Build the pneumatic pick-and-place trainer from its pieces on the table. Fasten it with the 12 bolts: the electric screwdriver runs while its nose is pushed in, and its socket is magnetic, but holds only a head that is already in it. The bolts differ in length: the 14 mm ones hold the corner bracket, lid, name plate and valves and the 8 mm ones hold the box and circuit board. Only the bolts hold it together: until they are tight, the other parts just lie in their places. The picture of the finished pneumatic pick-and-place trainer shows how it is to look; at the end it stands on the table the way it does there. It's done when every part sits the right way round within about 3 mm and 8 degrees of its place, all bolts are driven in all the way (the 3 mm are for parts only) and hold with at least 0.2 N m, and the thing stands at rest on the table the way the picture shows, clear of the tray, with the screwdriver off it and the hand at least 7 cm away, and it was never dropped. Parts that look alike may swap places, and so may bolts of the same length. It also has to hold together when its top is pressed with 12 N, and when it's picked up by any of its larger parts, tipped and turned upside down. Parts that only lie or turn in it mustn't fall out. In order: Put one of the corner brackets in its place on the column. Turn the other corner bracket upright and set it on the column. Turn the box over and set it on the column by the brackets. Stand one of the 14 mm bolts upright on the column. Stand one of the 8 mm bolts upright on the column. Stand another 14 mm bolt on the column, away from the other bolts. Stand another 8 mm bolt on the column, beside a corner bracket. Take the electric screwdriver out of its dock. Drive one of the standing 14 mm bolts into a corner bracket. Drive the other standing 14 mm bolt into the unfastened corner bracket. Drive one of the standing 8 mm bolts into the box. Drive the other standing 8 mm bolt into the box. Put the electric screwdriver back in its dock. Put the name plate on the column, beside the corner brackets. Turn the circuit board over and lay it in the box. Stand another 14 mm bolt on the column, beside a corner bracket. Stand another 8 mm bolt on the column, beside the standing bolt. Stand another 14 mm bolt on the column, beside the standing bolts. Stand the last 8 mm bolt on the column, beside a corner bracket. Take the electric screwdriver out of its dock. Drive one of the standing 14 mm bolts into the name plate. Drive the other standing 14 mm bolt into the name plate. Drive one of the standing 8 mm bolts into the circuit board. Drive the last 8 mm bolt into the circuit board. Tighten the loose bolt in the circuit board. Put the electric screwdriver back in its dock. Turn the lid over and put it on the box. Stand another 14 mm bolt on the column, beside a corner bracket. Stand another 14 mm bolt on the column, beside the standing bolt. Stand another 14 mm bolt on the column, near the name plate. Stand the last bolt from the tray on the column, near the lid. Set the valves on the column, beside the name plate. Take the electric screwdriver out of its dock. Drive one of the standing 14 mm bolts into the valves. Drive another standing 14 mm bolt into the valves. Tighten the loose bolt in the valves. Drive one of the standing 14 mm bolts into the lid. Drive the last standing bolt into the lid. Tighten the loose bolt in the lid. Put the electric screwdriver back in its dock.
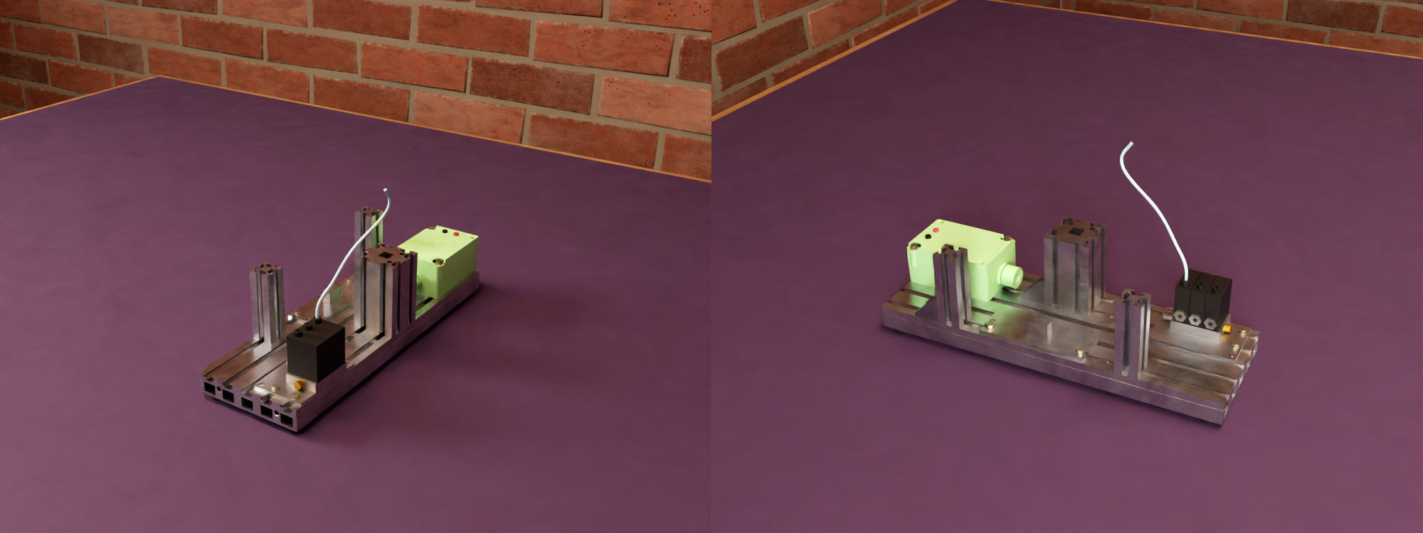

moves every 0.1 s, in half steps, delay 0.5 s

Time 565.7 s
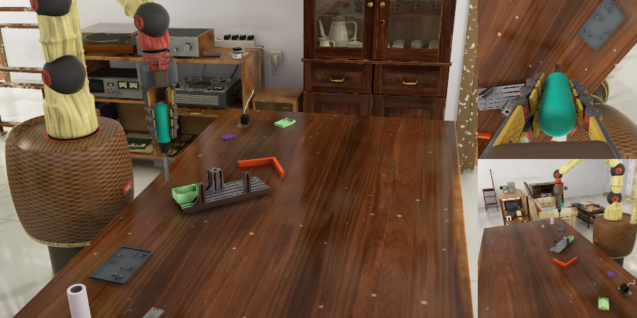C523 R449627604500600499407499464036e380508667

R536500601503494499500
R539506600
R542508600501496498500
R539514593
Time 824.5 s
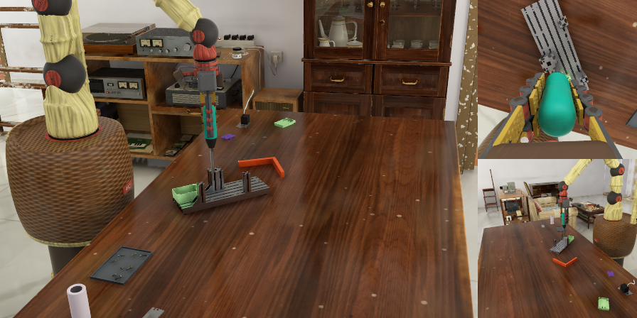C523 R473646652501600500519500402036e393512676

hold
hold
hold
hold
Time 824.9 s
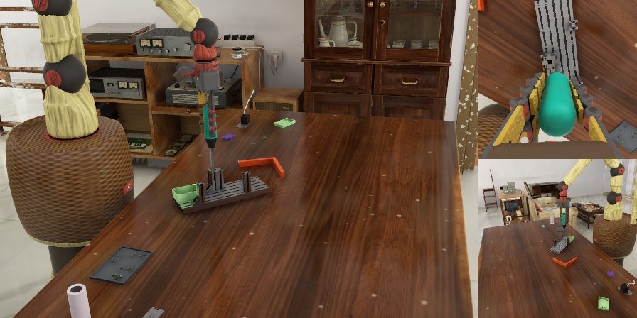C523 R472646652501600501531500405036e394512676

hold
R497498498499502502500
R498496499499514502500
R500496500499530502500
R498496499499538502500
R497496498500540500500
R497494498500540500500
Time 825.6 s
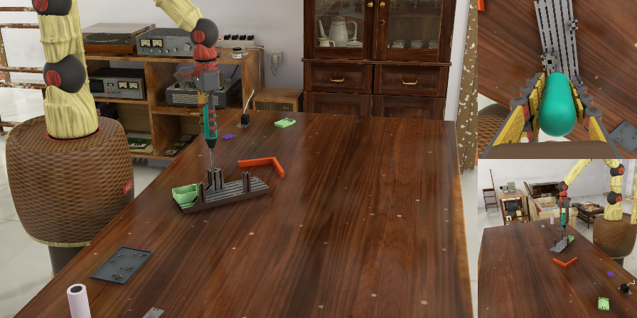C523 R472646652501600501530500405036e394512676

R497494498499542502500
R498496499499542502500
R498498499499540502500
R497498498500540500500
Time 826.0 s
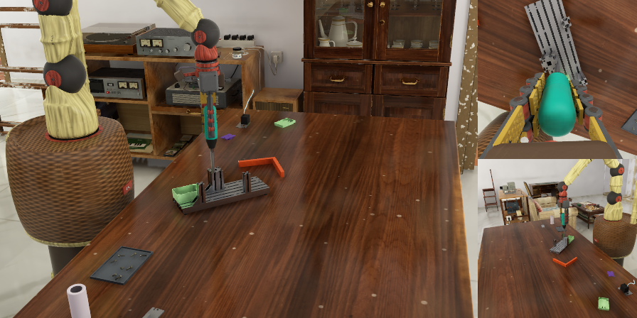C523 R473646652501600501503501400036e394512675

R497498498500540500500
R497498498500540500500
R498498499499540502500
R497498501499542502500
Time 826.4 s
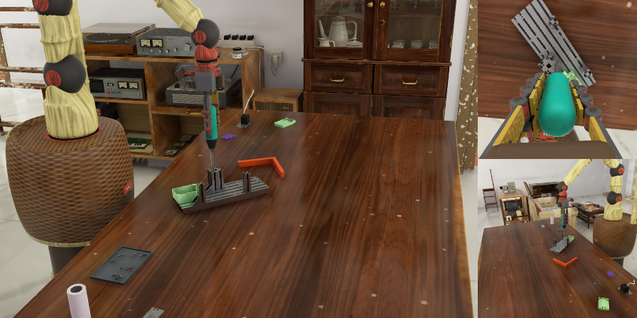C523 R473646652500600500474500403036e394512675

R496498499498542499500
R496496499498540499500
R497496498500540500500
R498496499500540500500
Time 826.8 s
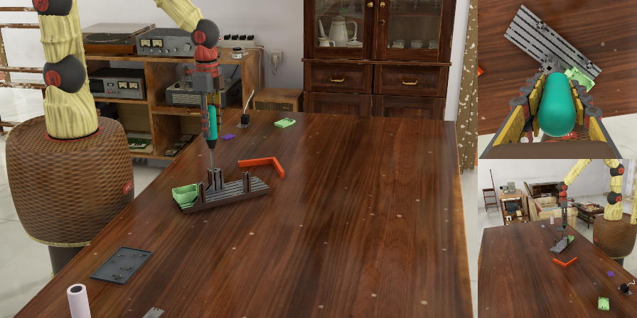C523 R474646652500600500451500413036e395512675

R497498498500540500500
R497498498500540500500
R497496498500540500500
R498496499499526502500
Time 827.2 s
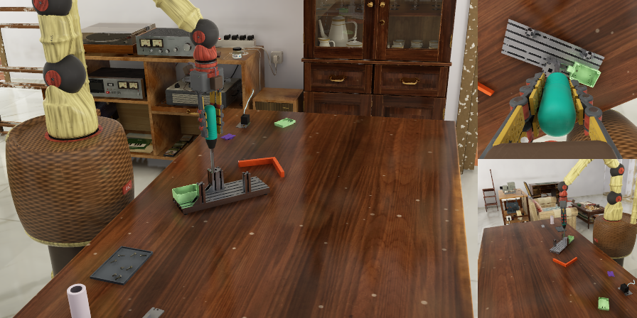C523 R474646651500600500427500431036e394512675

hold
hold
R497496498500500500500
hold
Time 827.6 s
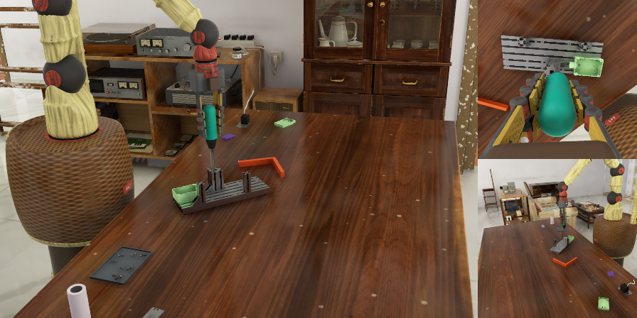C523 R474646651500600500411500455036e394512675

hold
hold
hold
hold
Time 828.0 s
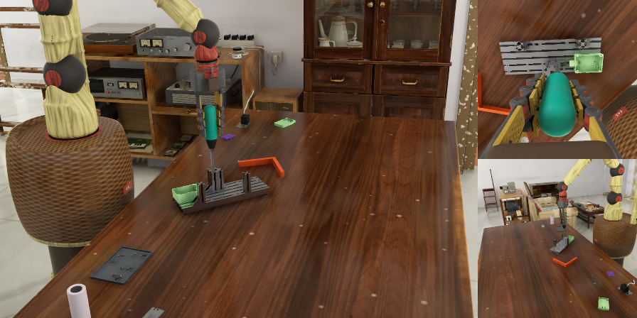C523 R474646651500600500409500459036e394512675

hold
R497486498
R498470496
R494460494
R489466495
R472482491
R451494480
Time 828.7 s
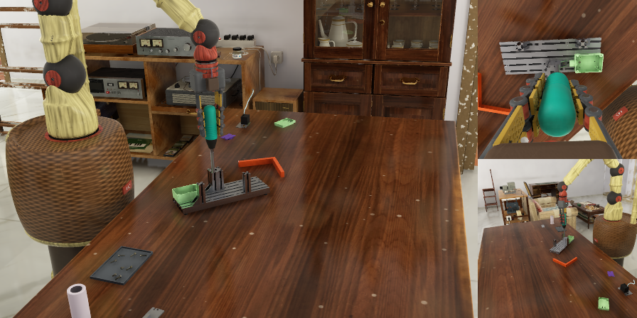C523 R474645651500600500409500459036e394512675

R429510470
R412528466
R412540466
R426540470
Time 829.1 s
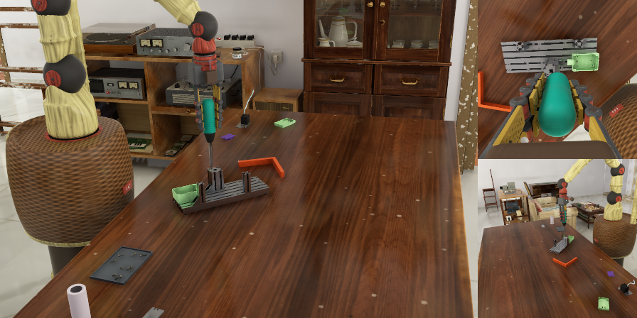C523 R472640650500600500409500459036e390510676

R447532479
R469522489
R483520496
R491524499
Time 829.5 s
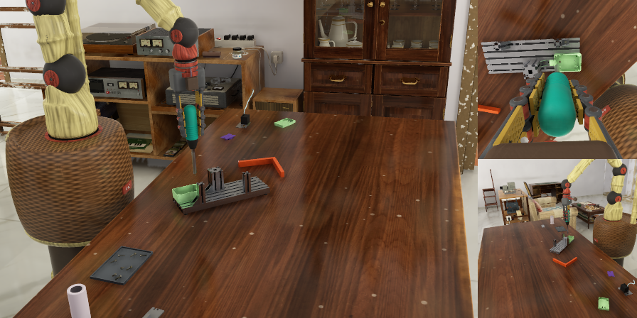C523 R456646643500600500409501459036e382509676

R494526501
R496522502
R496514502
R496504502
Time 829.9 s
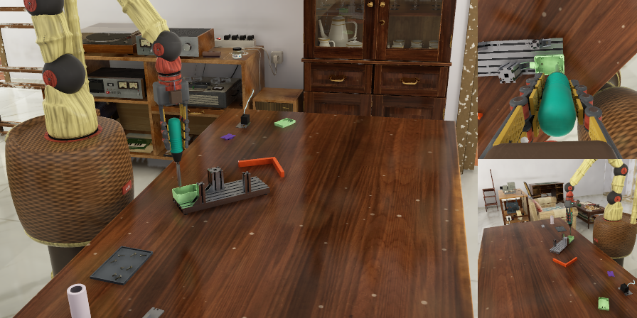C523 R448652640500600500409500459036e382510675

hold
hold
hold
hold
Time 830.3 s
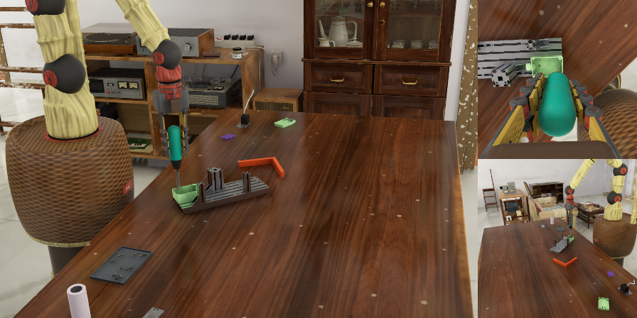C523 R448658641499600500409499459036e385511673

hold
hold
hold
hold
hold
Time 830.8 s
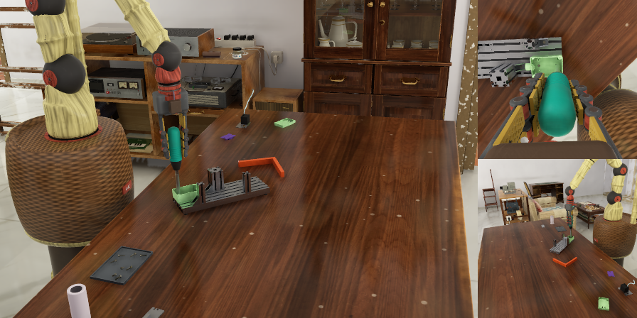C523 R448658641500600500409500459036e385511673

hold
hold
hold
hold
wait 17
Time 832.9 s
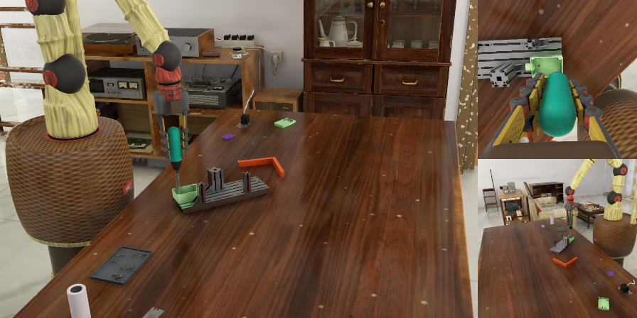C523 R448658641500600500409500459036e385511673

hold
hold
hold
hold
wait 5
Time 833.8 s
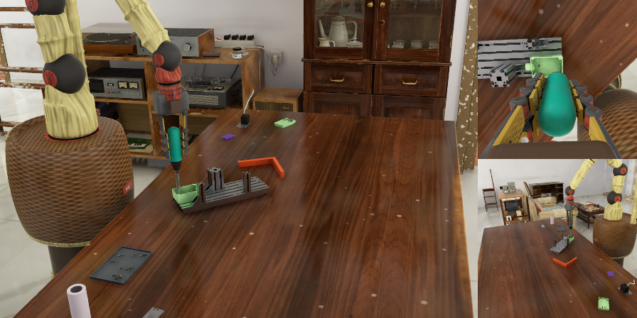C523 R448658641500600500409500459036e385511673

hold
hold
hold
hold
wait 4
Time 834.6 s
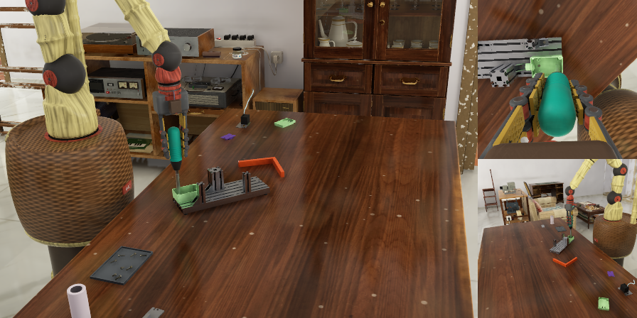C523 R448658641500600500409500459036e385511673

hold
hold
hold
hold
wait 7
